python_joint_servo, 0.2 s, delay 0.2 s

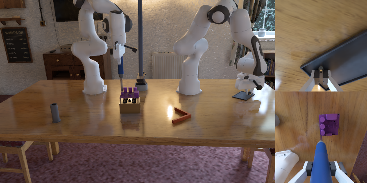R joints 20 -25 22 148 12 56 -56, 352 -84 299, 0 1 -100, 100 0 0, 32. L joints -28 33 -41 146 68 23 66, 116 761 16, 0 0 -100, 30 -95 0, 6. Camera 1678 177 585, -93 -12 -34, -11 99 -4
right.servo_j([0.357, -0.443, 0.384, 2.585, 0.208, 0.972, -0.984])
right.gripper.move(0.032)
left.servo_j([-0.490, 0.570, -0.719, 2.540, 1.188, 0.394, 1.159])
left.gripper.move(0.006)

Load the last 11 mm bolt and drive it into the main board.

right.servo_j([0.357, -0.445, 0.384, 2.583, 0.207, 0.976, -0.984])
right.gripper.move(0.000)
left.servo_j([-0.491, 0.574, -0.714, 2.537, 1.191, 0.394, 1.159])
left.gripper.move(0.000)
